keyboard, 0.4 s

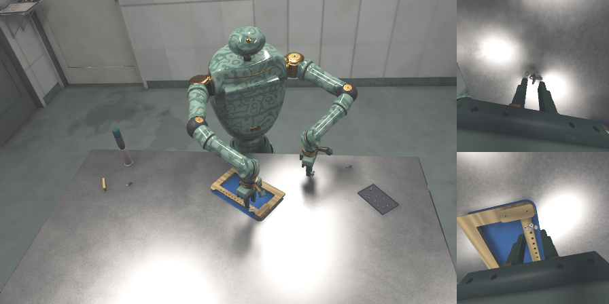R -35 1208 1019, -3 100 1, -66 -1 -75, 31. L 253 1265 1233, 1 100 0, -40 0 -92, 22. Base. Camera 1282, -7 66 74, 99 11 0

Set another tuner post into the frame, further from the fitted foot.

L> f4
